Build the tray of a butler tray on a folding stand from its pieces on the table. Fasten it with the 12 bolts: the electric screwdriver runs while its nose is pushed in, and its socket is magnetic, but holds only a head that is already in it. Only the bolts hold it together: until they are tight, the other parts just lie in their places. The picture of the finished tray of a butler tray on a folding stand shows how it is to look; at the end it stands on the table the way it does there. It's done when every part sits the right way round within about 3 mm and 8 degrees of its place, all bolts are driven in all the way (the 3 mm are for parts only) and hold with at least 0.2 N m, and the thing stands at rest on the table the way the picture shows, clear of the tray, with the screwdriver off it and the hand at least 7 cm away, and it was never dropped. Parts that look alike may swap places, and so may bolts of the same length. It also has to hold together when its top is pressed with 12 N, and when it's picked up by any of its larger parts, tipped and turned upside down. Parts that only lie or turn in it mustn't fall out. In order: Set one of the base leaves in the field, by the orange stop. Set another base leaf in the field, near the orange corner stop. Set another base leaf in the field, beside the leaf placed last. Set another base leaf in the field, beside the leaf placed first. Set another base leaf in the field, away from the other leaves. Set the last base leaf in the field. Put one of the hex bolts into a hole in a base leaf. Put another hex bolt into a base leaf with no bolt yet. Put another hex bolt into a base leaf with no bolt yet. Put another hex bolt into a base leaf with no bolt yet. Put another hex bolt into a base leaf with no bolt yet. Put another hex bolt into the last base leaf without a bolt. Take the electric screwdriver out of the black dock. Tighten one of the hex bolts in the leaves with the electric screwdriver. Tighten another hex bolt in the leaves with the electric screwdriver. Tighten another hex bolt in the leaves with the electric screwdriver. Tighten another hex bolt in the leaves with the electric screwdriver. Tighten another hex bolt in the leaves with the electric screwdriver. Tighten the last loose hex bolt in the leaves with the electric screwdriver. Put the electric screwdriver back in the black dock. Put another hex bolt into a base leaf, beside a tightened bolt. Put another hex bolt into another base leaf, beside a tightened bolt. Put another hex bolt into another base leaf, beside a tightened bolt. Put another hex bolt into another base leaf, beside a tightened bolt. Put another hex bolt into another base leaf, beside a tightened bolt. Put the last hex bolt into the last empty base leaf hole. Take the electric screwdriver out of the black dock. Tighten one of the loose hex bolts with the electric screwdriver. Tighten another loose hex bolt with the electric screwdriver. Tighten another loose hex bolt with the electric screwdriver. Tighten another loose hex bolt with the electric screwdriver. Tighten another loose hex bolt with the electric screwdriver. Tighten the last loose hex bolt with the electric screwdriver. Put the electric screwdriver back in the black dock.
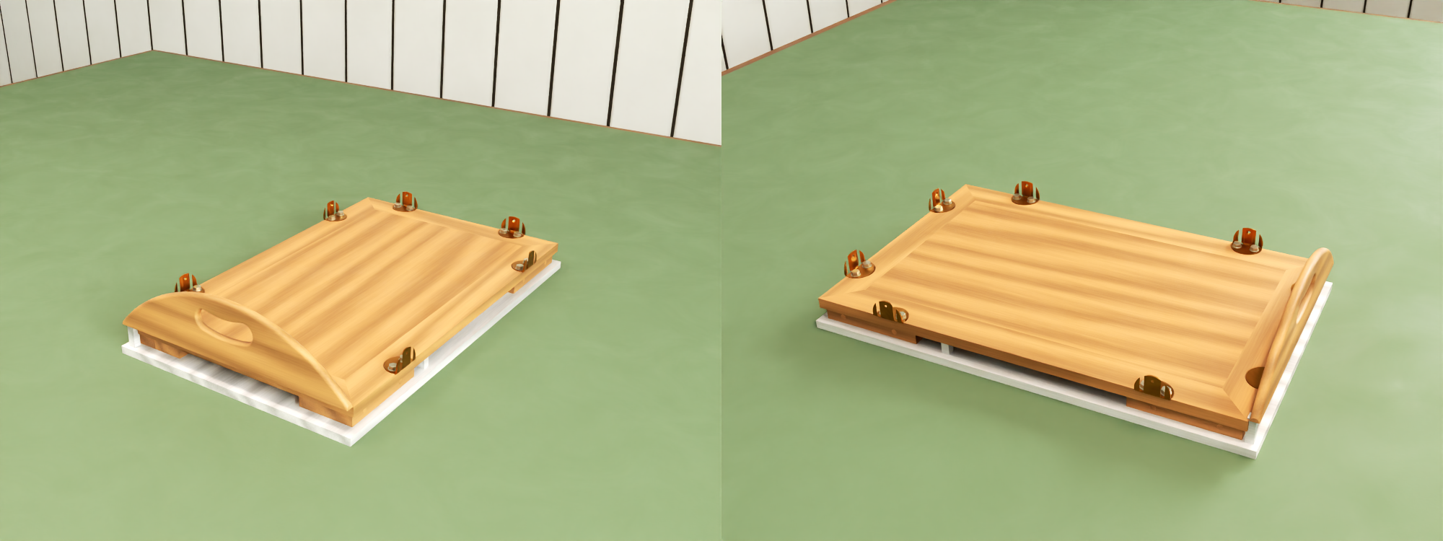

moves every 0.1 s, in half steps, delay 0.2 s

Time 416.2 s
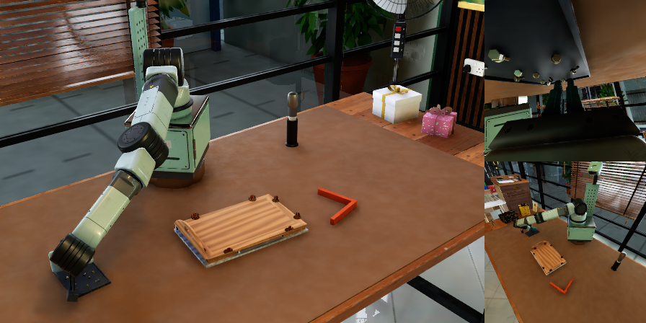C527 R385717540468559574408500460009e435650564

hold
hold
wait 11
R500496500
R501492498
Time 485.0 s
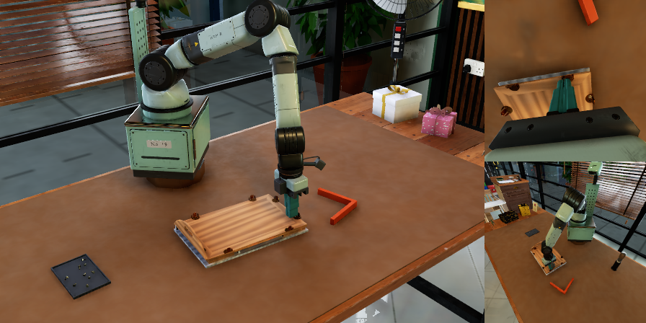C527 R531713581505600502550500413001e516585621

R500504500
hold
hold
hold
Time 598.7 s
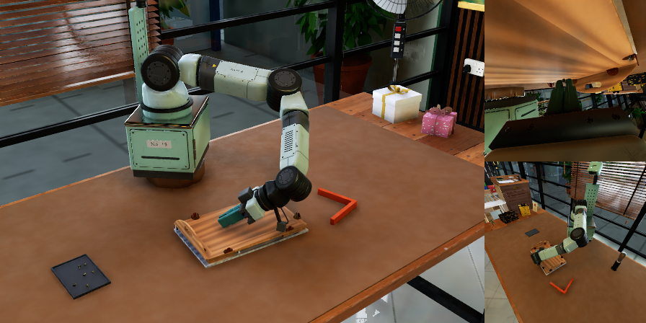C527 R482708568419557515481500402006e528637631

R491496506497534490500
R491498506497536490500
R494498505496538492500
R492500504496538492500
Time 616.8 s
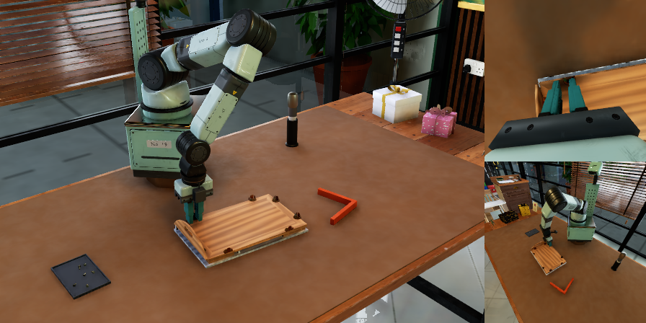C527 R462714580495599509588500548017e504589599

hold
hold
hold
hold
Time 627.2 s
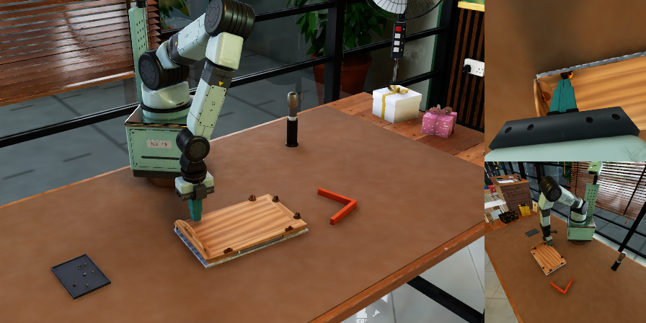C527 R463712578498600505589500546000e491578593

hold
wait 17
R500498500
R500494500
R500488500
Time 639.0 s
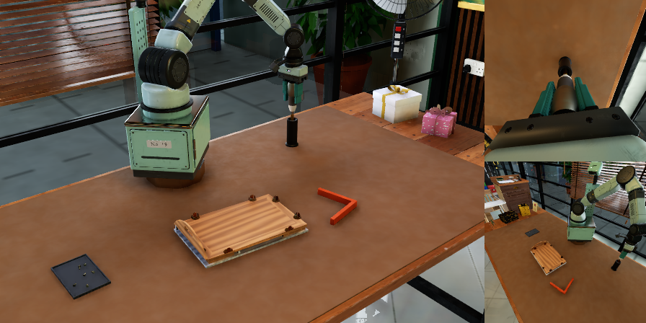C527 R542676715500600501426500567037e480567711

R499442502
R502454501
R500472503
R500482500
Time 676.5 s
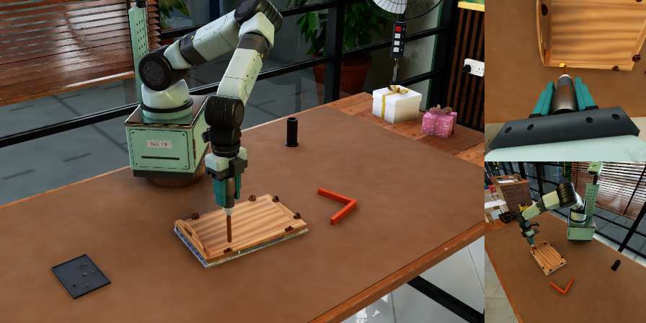C527 R488677545500600500572500570038e510580615

R542492535500470500500
R537496534502464501500
R536496533500460500500
R535498530500460500500
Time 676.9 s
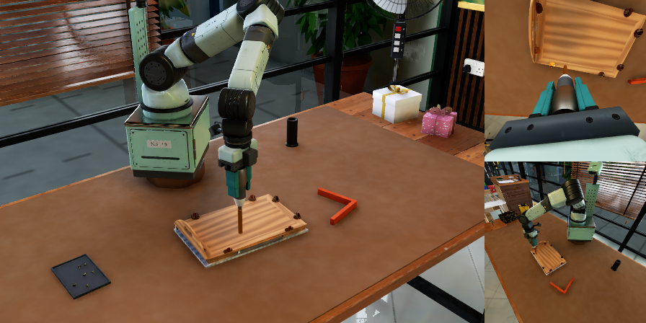C527 R495676551500600500560500580038e511578621

R533498529500460500500
R530498526500462500500
R529498525500462500500
R530498526500460500500
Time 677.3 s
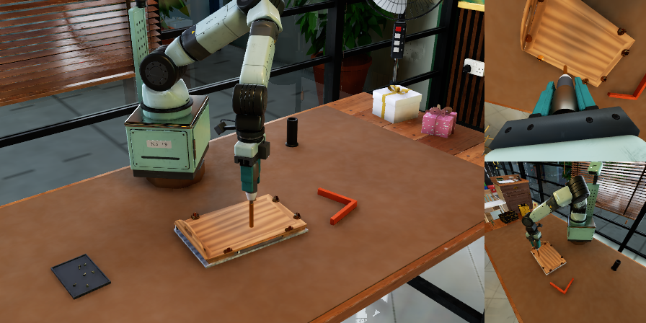C527 R503675558500600500531500595038e511574628

R529498525500460500500
R529498528500460500500
R527498527500462500500
R527498527500462500500
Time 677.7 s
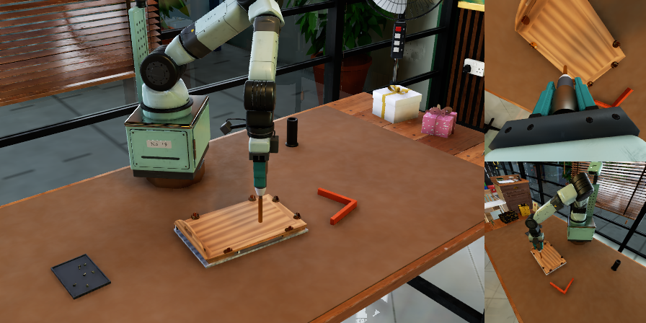C527 R509675563500600500506500600038e511572632

R529498528500462500500
R531498529500460500500
R531498529500462500500
R536498533500460500500
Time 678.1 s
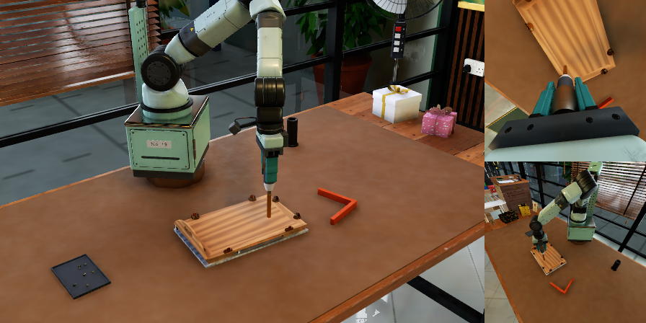C527 R515675569499600500478500598038e510569636

R537500534500462500500
R539500535500464500500
R542504535501470498500
R543508536501476498500
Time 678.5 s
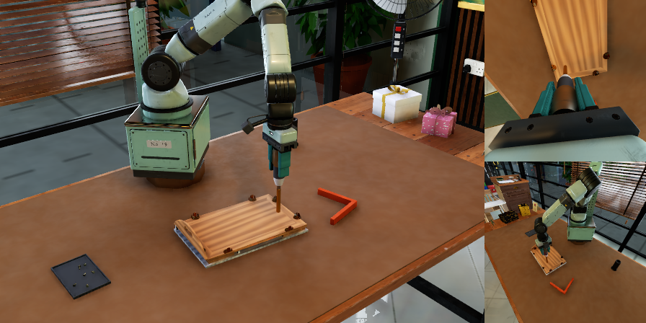C527 R522676576499600500451500587038e510568640

R535516530500484500500
R519522518500492500500
R509522509
R503516502
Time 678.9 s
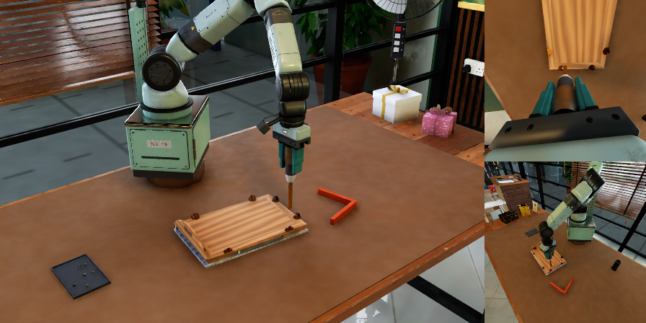C527 R530678583500600500437500577038e511568644

R503508502500500500500
R502504501
hold
hold
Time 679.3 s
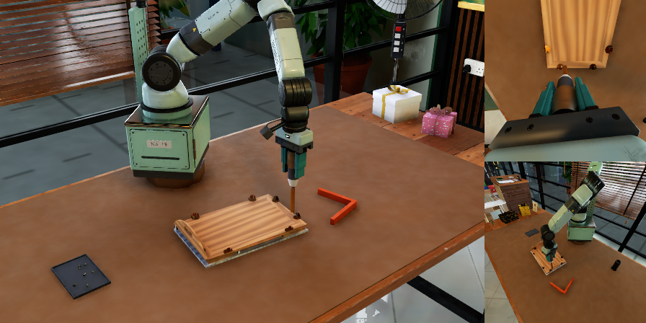C527 R532682584500600500436500577038e512571644

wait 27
R500496497
R501496496
R502496494
R503498492
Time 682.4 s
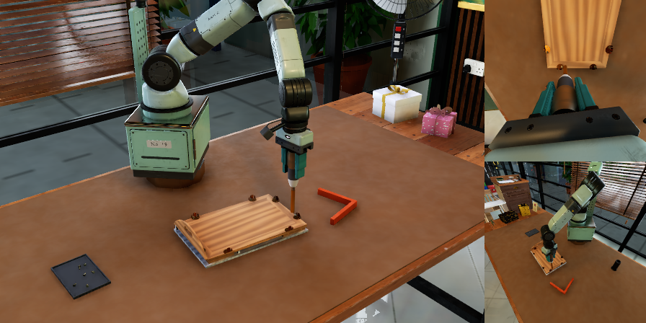C527 R532682584500600500436500577038e512571644

R504498491
R506498492
hold
R504498498
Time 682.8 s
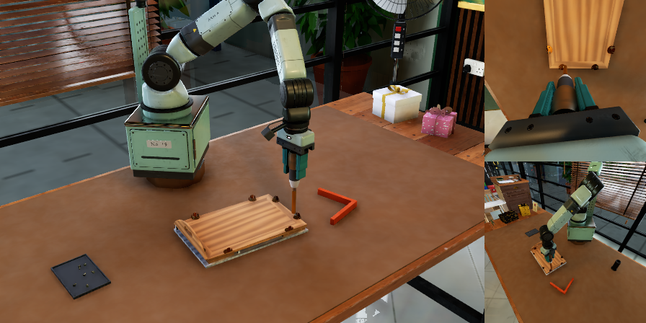C527 R532681582500600500436500577038e513572643

hold
hold
R500500500
hold
hold
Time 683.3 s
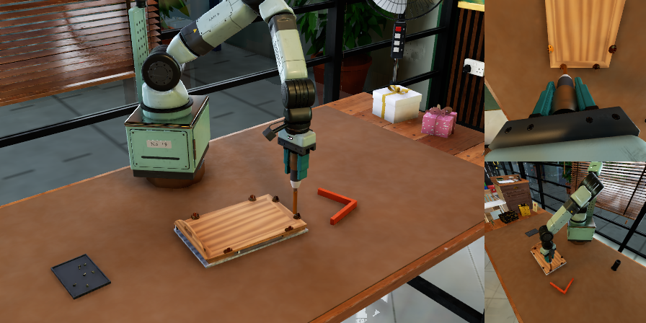C527 R533681582500600500436500577038e513572643

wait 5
R502498501
hold
R503498500
hold
hold
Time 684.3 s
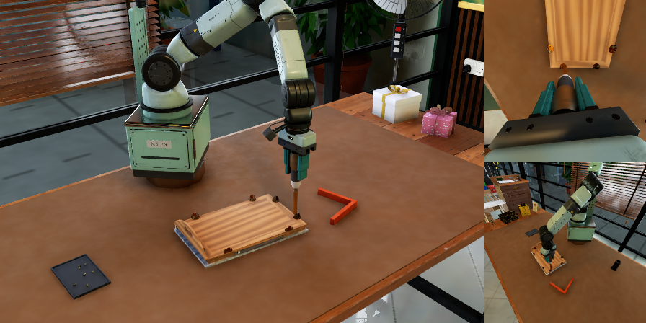C527 R533682582500600500436500577038e513572643

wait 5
R500500500
R500502500
R500502500
R500502500
R500502500
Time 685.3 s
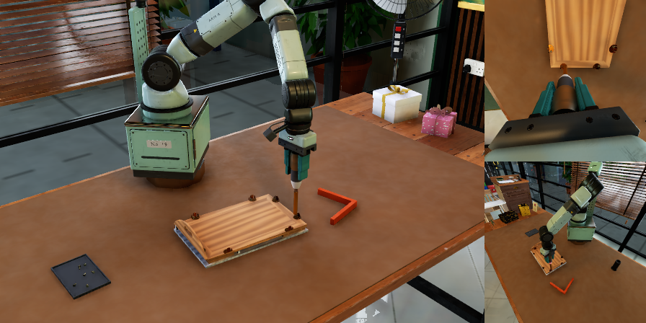C527 R533682582500600500436500577038e514572643

R500502500
R500502500
R500502500
hold
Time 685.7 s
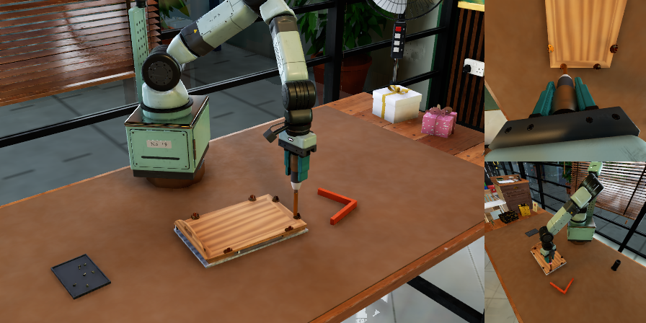C527 R533683582500600500436500577038e514573642

hold
hold
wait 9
Re514520518
hold
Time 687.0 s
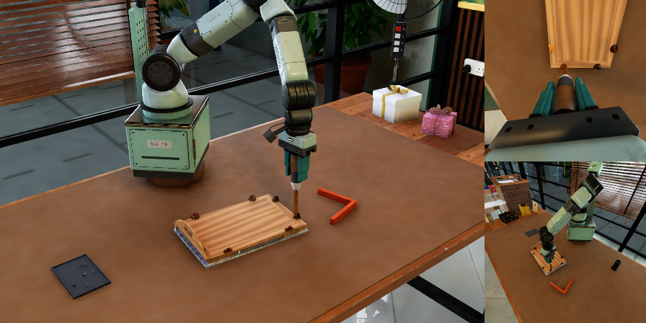C527 R533683582500600500436500577038e514573642

hold
R500502500
hold
hold
hold
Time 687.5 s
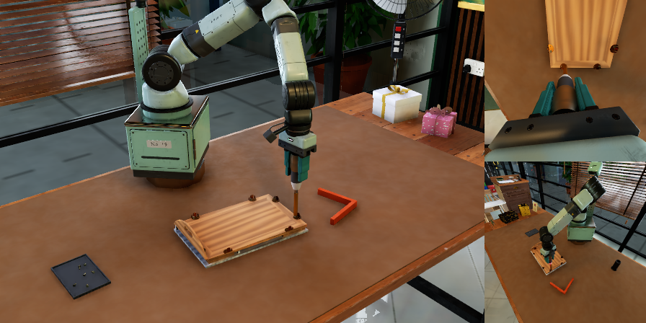C527 R533683582500600500436500577038e516575645

R499500502
hold
hold
hold
hold
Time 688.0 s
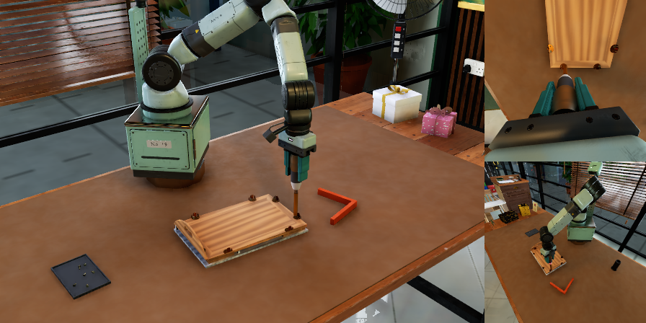C527 R533683582500600500436500577038e515575645

hold
hold
R499500502
hold
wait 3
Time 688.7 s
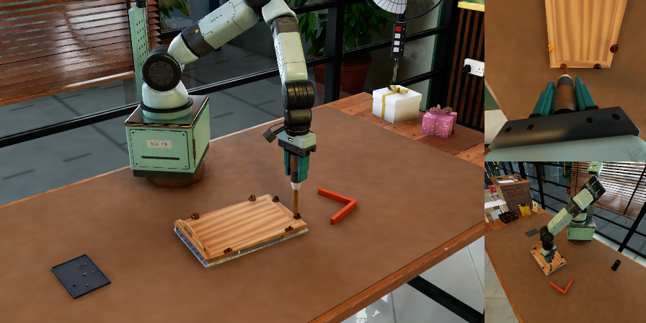C527 R533683582500600500436500577038e516575645

Re505506506
hold
hold
hold
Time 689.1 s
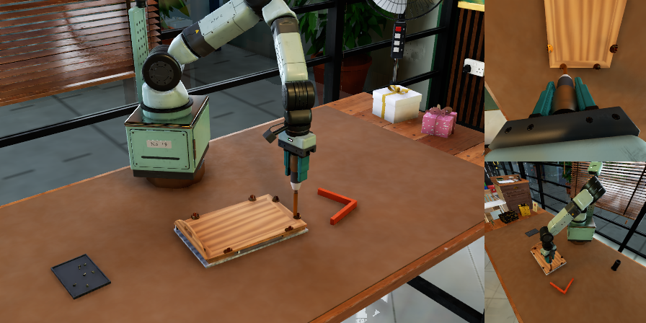C527 R533683582500600500436500577038e516575645

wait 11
R500502500
R500506500
R498510499
hold
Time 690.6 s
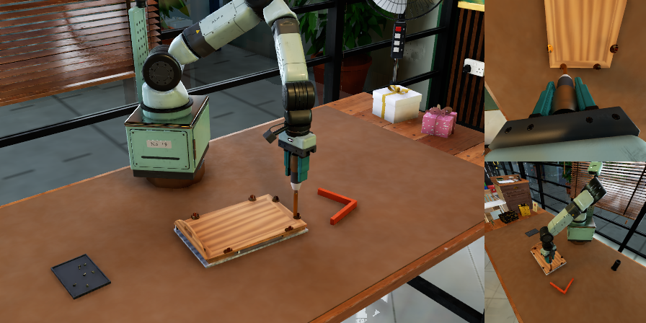C527 R533683582500600500436500577038e516576646

hold
R499506502
hold
R499508502
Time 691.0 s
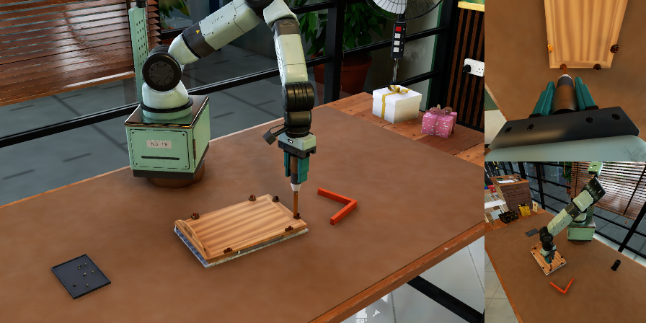C527 R533684582500600501436500577038e516576645

hold
hold
hold
R500508500
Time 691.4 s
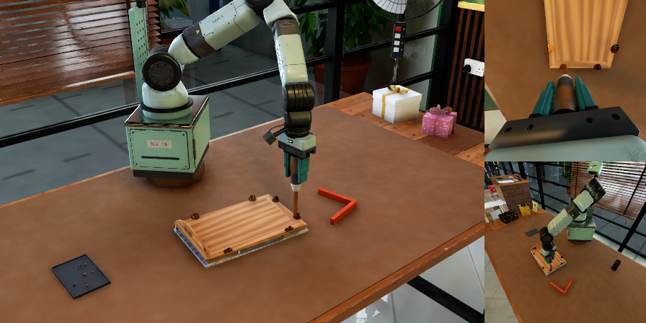C527 R533684582500600500436500577038e516576645

hold
hold
R499508502
hold
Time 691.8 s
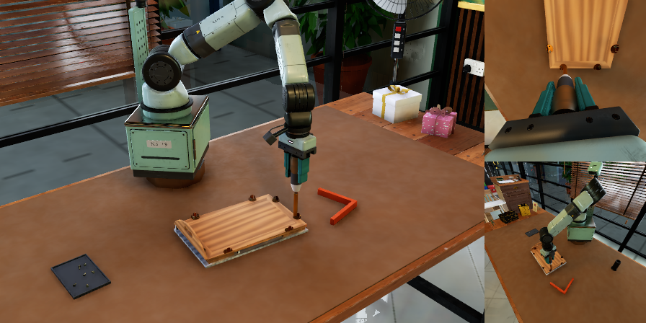C527 R533684582500600500436500577038e517577645

hold
hold
hold
hold
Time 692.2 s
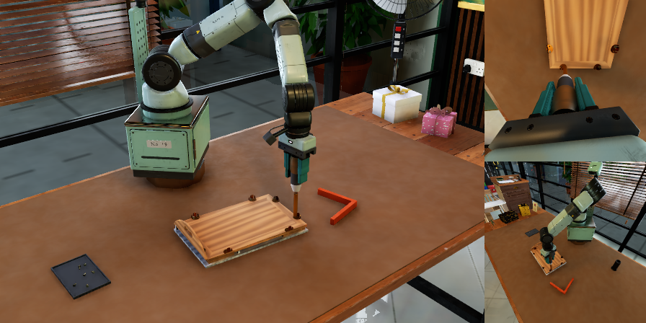C527 R533684582500600500436500577038e517577645

R499508502
hold
hold
R500508500
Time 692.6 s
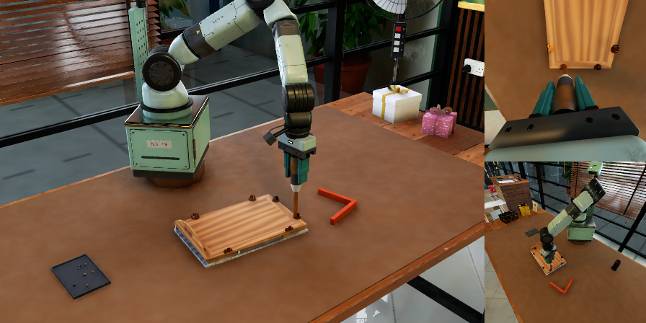C527 R533685582500600500436500577038e517577645

hold
hold
hold
R499508502
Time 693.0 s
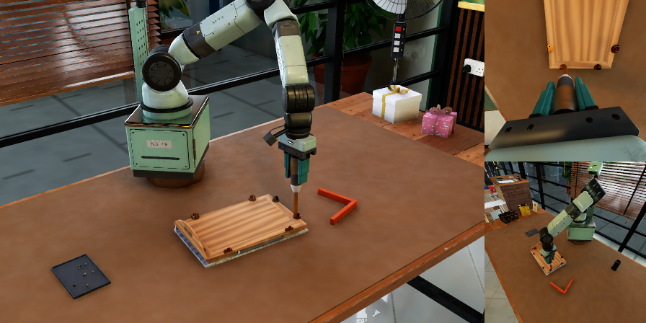C527 R533685582500600500436500577038e517577645

hold
hold
hold
hold
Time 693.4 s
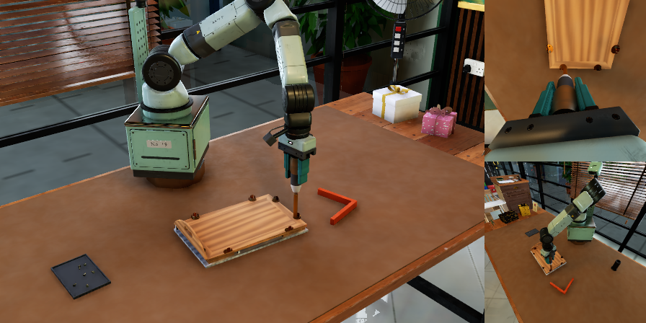C527 R533685582500600500435500576038e517577645

R499508502
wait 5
Re513520512
hold
hold
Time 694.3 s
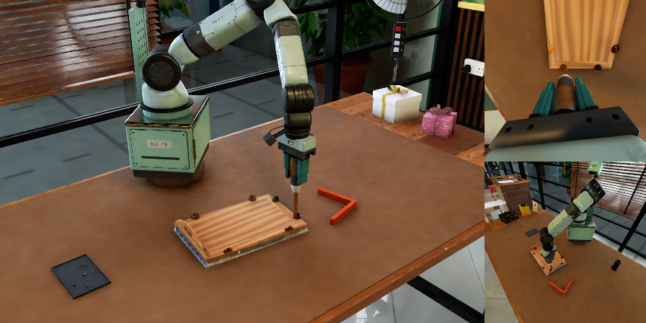C527 R533685582500600500436500576038e517577645

hold
hold
R500508500499498502500
R500504500499492502500
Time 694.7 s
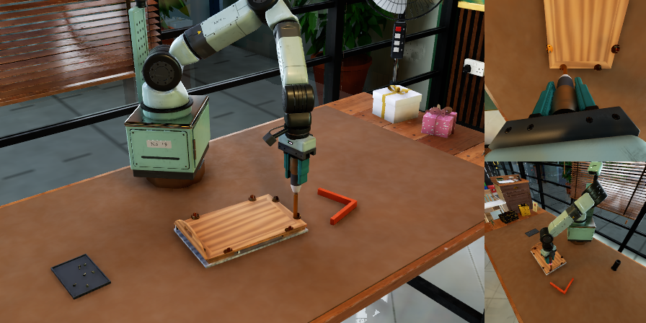C527 R533685582500600500436500577038e518579647

R497498500500490500500
R497482500500494500500
R498474499
R500478497
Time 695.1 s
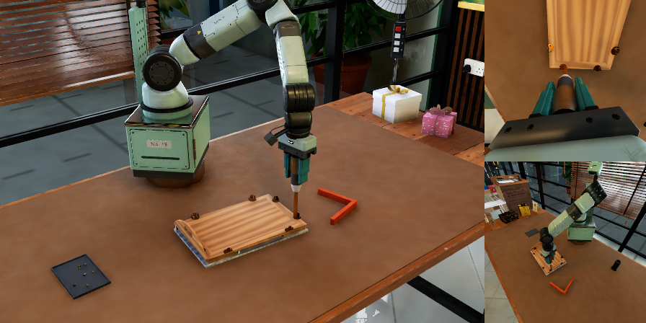C527 R533684582500600500432500574038e518578647

hold
hold
hold
hold
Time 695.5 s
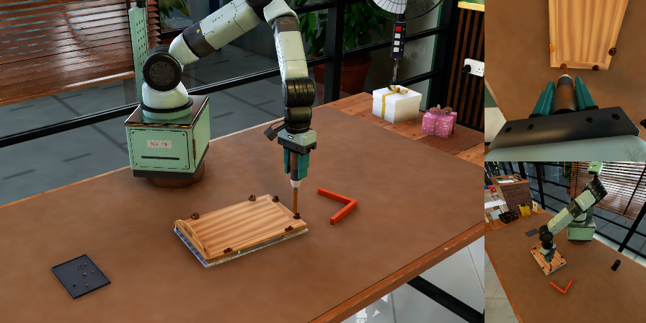C527 R533681582500600500432500573038e517576647

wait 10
R500494500
R499490502
R497486500
R494484501
R486486512
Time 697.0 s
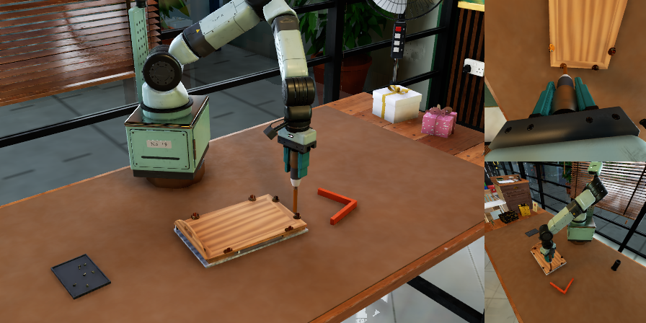C527 R533680582500600500432500573038e516576648

R478490531
R467494553500502500500
R461496573500504500500
R454496582500506500500
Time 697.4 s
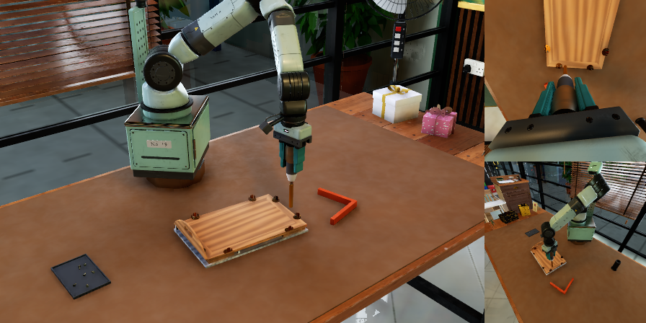C527 R529677588500600500432500573038e513571652

R452498581500506500500
R457500570502506501500
R469504554
R485512531
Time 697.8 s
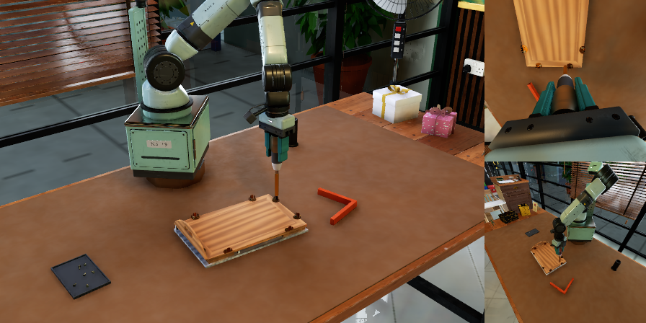C527 R520677603500600500435500576038e507564661

R498520513
R503518502
R504512501
hold
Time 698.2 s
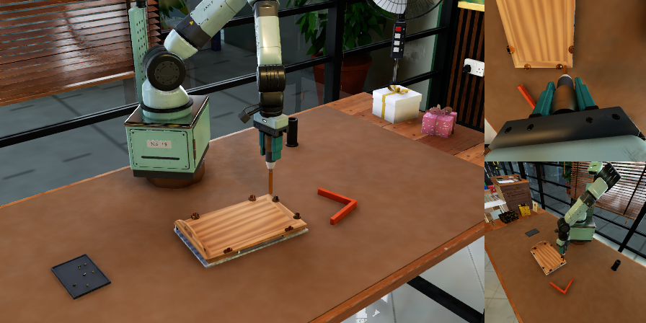C527 R517681608500600500436499577038e506563664

R502500501
hold
hold
hold
hold
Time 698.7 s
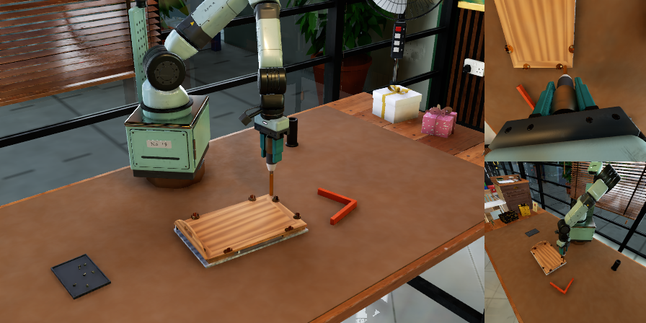C527 R518682608500600500436499577038e507564664

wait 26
R500494500
R498488499
R500484500
R504486501
R510490497
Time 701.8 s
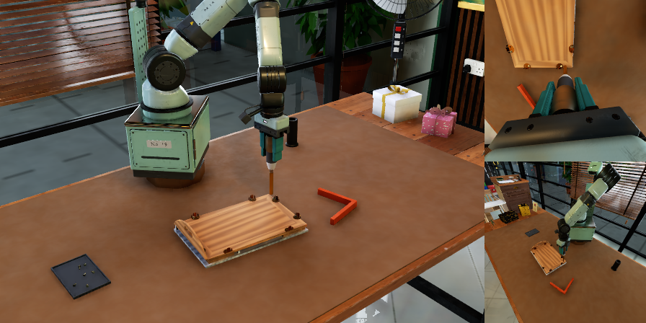C527 R518680608500600500436500577038e506564664

R511494495
R513496495
R515498496
R514498498
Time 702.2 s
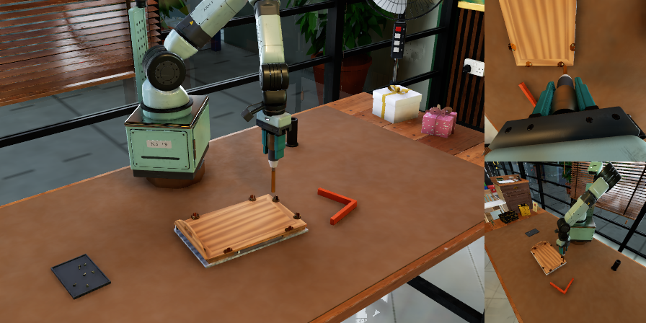C527 R520679608500600500436499577038e506563665

R512500497
R513502495
R511504495
R508508496
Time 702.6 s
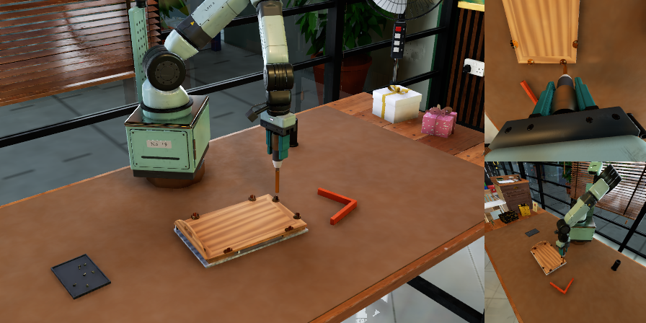C527 R523679607499600500436499577038e507565665

R506510499
R503512500
R501512498
R500512497
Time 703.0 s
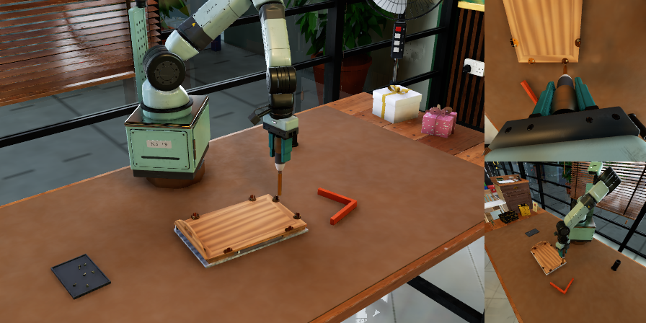C527 R524681607499600500436499577038e509566665

R498512499
R498510496
R499506494
R502502494
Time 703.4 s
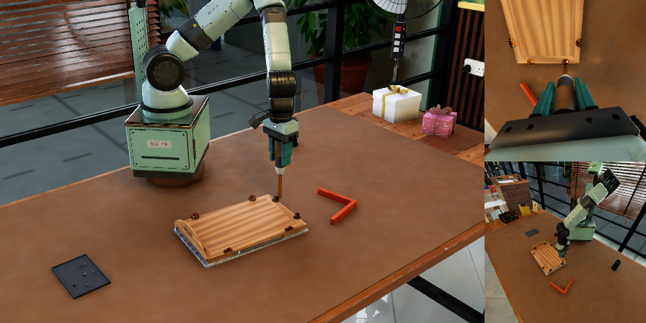C527 R524684606499600500436499576038e510568663

R501500496
R501498496
hold
hold
